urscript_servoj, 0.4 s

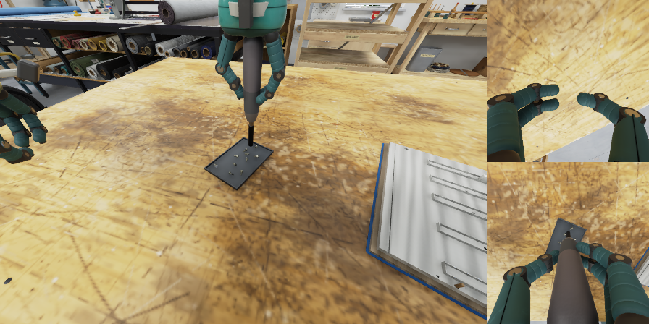R joints 104 17 -88 71 -86 75 -18, 483 87 154, 9 0 -100, 5 -100 0, 21, tips 0 -19 143, 12 20 146, -12 19 146. L joints 45 103 -64 122 -93 60 -97, 300 436 88, -2 1 -100, -66 -75 1, 23, tips 0 21 130, 12 -19 130, -12 -19 130. Torso joints 479. Base. Head 15 45. Camera 187 21 276, 68 18 -71, 26 -97 0
servoj([1.8107, 0.2970, -1.5435, 1.2388, -1.5064, 1.3176, -0.3130]) # right
rq_move(212) # right
set_thumb([0.000, -0.019, 0.143]) # right
set_index([0.012, 0.020, 0.146]) # right
set_middle([-0.012, 0.019, 0.146]) # right
servoj([0.7915, 1.7906, -1.1170, 2.1245, -1.6244, 1.0492, -1.6883]) # left
rq_move(208) # left
set_thumb([0.000, 0.021, 0.130]) # left
set_index([0.012, -0.019, 0.130]) # left
set_middle([-0.012, -0.019, 0.130]) # left
set_torso([0.479])
set_base([0.000, 0.000, 0.0000])
set_head([0.2632, 0.7862])

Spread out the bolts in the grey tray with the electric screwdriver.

servoj([1.8075, 0.2724, -1.5485, 1.2371, -1.5146, 1.3104, -0.2894]) # right
rq_move(243) # right
set_thumb([0.000, 0.004, 0.133]) # right
set_index([0.012, -0.001, 0.137]) # right
set_middle([-0.012, 0.002, 0.140]) # right
servoj([0.7913, 1.7901, -1.1173, 2.1253, -1.6263, 1.0499, -1.6874]) # left
set_index([0.012, -0.020, 0.130]) # left
set_head([0.2607, 0.7854])
